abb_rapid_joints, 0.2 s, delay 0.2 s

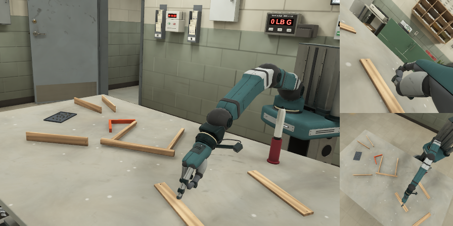R joints -30 68 45 15 0, 773 429 48, 22 13 -97, 84 48 26, 0, tips 33 78 95, 28 110 121, 5 40 64. Torso joints 508. Base. Camera 1109 1094 501, -35 -89 -29, -93 35 6
MoveAbsJ [-30.0,67.7,45.5,14.8,0.2], vmax, fine, tool0;
g_MoveTo 0.0;
Set_thumb [32.7,78.0,94.5];
Set_index [28.5,110.1,121.4];
Set_middle [5.3,40.2,63.9];
Set_torso [507.7];
Set_base [0.0,0.0,0.0];

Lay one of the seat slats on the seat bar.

MoveAbsJ [-29.7,71.0,42.3,14.6,0.0], vmax, fine, tool0;
Set_thumb [32.2,78.1,94.8];
Set_index [28.4,110.2,121.3];
Set_middle [5.0,40.6,64.4];
